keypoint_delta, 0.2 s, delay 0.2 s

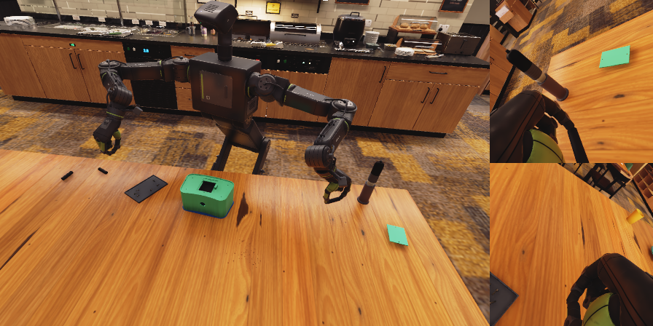R -485 585 825, 0 100 0, -47 0 -88, 0, tips 15 43 106, 19 51 108, 6 44 69, -10 41 61, -22 40 55. L 345 620 651, 2 100 0, -93 2 -36, 30, tips 15 -15 124, 15 -76 125, 6 -45 63, -10 -43 56, -22 -42 51. Base. Camera 748, 3 59 80, 100 -5 0

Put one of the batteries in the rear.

R500501501500499500500499500t503507496i501494496m500500500r500500500l500500500 L474488505511500511486501493t500490499i501510498m500500500r500500500l500500500 B500500500
